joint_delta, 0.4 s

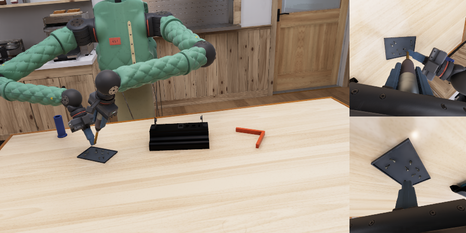R joints 62 52 -79 115 55 -58 -153, 749 -153 59, 40 33 -86, -64 77 0, 0. L joints 80 18 -83 76 -69 87 13, 819 -95 180, -40 -34 -85, -57 -63 52, 31. Torso joints 664. Base. Camera 1909 113 635, -92 8 -39, 12 99 -8

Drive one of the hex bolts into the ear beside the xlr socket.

R501500501500501500500501 L489499519501486511503490 T499 B500500500
